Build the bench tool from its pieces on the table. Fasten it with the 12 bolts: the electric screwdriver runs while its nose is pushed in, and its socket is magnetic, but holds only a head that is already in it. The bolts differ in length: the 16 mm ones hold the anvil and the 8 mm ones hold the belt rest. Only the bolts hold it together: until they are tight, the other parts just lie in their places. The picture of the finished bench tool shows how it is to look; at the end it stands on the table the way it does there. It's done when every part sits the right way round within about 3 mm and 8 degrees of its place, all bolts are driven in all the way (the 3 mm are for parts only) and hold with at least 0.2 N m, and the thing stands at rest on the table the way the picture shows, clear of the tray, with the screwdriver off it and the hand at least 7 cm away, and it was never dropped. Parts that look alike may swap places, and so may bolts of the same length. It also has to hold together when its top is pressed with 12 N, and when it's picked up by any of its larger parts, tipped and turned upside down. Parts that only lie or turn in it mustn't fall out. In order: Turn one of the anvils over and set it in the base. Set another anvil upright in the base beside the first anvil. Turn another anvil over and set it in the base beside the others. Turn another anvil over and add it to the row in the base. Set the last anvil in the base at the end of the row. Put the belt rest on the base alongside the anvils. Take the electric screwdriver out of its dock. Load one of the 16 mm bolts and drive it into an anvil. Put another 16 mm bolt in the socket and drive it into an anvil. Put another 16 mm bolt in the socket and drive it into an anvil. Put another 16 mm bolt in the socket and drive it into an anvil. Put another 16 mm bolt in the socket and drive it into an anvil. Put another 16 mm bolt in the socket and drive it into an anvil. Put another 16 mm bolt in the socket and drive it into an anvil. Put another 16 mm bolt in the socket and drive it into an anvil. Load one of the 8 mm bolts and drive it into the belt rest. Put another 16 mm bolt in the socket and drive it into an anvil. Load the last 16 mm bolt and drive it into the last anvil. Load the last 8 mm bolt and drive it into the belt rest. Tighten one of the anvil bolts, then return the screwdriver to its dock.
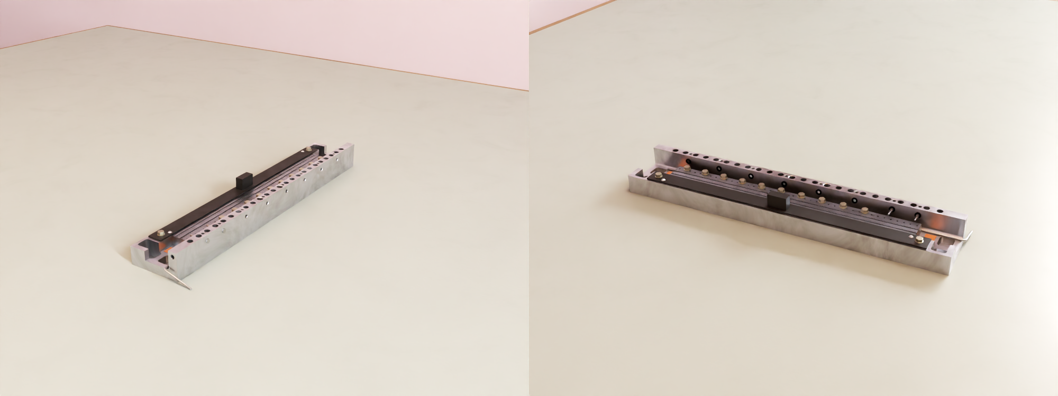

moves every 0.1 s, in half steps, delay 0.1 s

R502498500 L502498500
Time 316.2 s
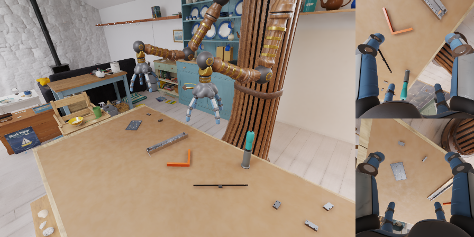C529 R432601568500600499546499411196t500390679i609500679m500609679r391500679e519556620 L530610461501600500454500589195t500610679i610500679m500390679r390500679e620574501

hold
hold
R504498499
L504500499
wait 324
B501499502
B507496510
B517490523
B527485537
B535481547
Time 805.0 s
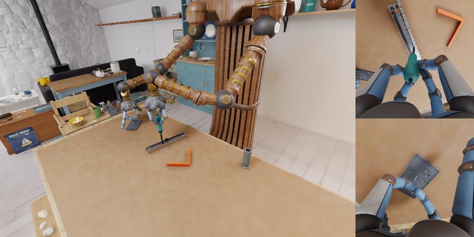C529 R396667558505600498405505531004t500489663i645500659m500512663r354500658e461586638 L460631481500600499582499443010t500520675i514473670m484490670r489513671e558594466

hold
hold
Li470529480
Lm518522484
hold
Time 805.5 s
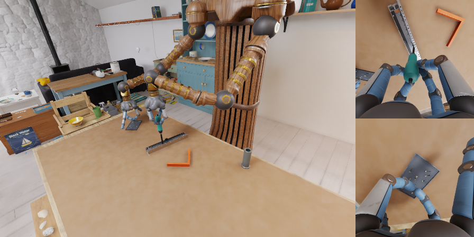C529 R396667558505600498405505531004t500489663i645500659m500512663r354500658e461586638 L460631481501600499582499443010t500520675i514473670m484491670r489513671e557594466

Lt499475483
hold
Lt499474483i470530480
Lt499474483
Lt499474483
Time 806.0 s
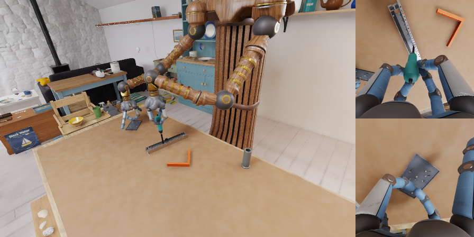C529 R396667558505600498405505531004t500489663i645500659m500512663r354500658e461586638 L460631481500600499582499443009t500520675i513473670m484491670r489513671e557594466

Lt499474483m518521485r531486476
Lt499474482
Lt499474482i471531481
Lt499474483m518520486
Lt499474482e500520539
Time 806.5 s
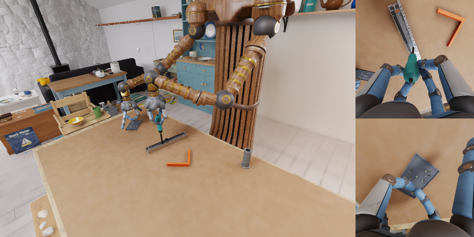C529 R396667558505600498405505531004t500489663i645500659m500512663r354500658e461586638 L460631481500600499582499443009t500520675i513473670m484492669r489513671e558595466

Lt499474482
Lt499474482
Lt500475484i469527479m516523481r530487477
hold
Li470527480m516523482
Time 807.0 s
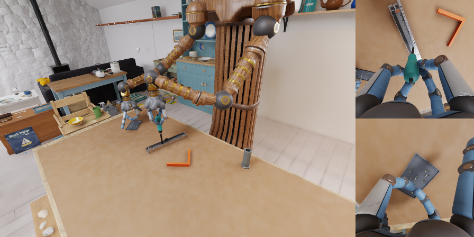C529 R396667558505600498405505531004t500489663i645500659m500512663r354500658e461586638 L460631481500600499582499443009t500520675i512473669m484492669r489514671e557597470

hold
L502508502
Li472527481m517522483
hold
hold
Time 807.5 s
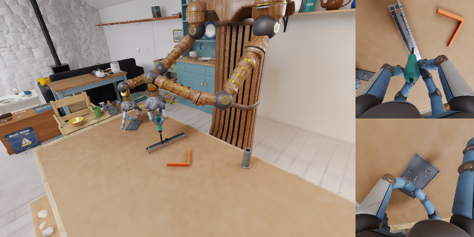C529 R396667558505600498405505531004t500489663i645500659m500512663r354500658e461586638 L460631481501600499582499443008t500521675i511474669m483493669r489514672e557597470

Lm517521484
hold
hold
hold
hold
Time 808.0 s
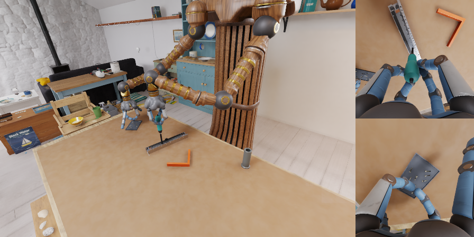C529 R396667558505600498405505531004t500489663i645500659m500512663r354500658e461586638 L460631481501600499582499443008t500521675i511474669m484493669r489514672e557597470

Lr531486476
hold
hold
Li472527482
hold
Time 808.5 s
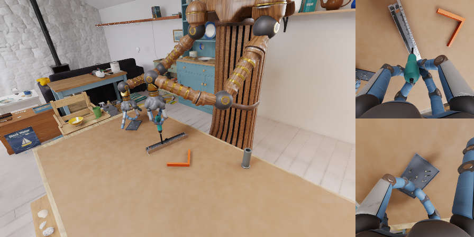C529 R396667558505600498405505531004t500489663i645500659m500512663r354500658e461586638 L460631481501600499582499443008t500521675i511474669m484493669r489514672e557597470

Lt500474483m517520485
hold
Lr531487476
Li472528482
hold
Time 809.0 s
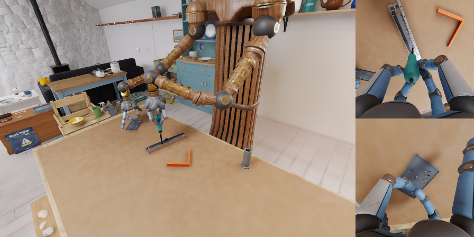C529 R396667558505600498405505531004t500489663i645500659m500512663r354500658e461586638 L460631481501600499582499443008t500521675i511473669m484493669r489514672e557597470

hold
hold
hold
Lt499474483
hold
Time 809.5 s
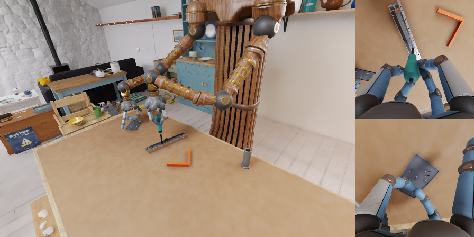C529 R396667558505600498405505531004t500489663i645500659m500512663r354500658e461586638 L460631481501600499582499443008t500521675i511473669m484493668r489514672e557597470

Lm517519486
hold
Lt499473482
Lt499473482
Lt499473482
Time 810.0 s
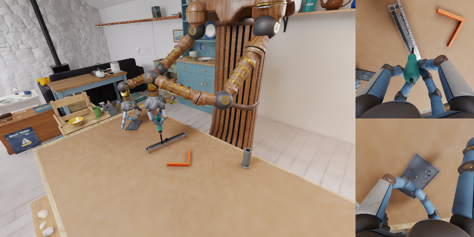C529 R396667558505600498405505531004t500489663i645500659m500512663r354500658e461586638 L460631481501600499582499443008t500521675i511473669m484493668r489514672e557597470

Lt499473482
Lt499473482i472529481
Lt499473482r532487475
Lt499473482m517518487
Lt499473482
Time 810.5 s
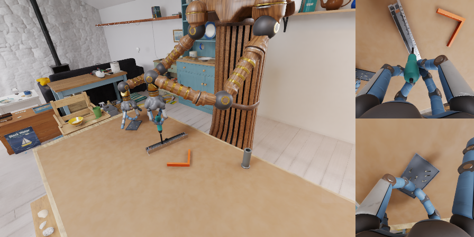C529 R396667558505600498405505531004t500489663i645500659m500512663r354500658e461586638 L460631481500600499582499443007t500521675i511473669m484493668r489514672e557597470

Lt499473482
Lt499473482i472529482
Lt499473482r530486477
Lt499473482
Lt499473482
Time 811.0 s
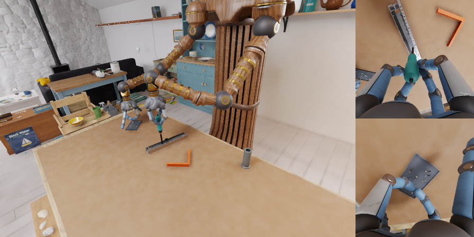C529 R396667558505600498405505531004t500489663i645500659m500512663r354500658e461586638 L460631481500600499582499443007t500521675i511473669m484493668r489514672e557597470

Lt499473482
Lt499473482m517518488
Lt499473482i472530482r530487477
Lt499473482
Lt499473482
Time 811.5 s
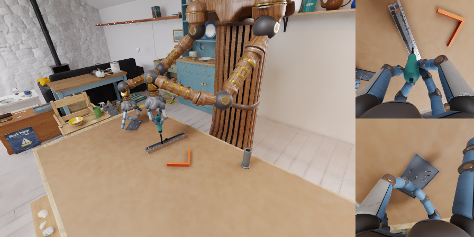C529 R396667558505600498405505531004t500489663i645500659m500512663r354500658e461586638 L460631481500600499582499443007t500521675i511473669m484494669r489514672e557597470

Lt499473481i472530481
Lt499473482m517517488
Lt499472482
Lt499472481
Lt499472481i473531482
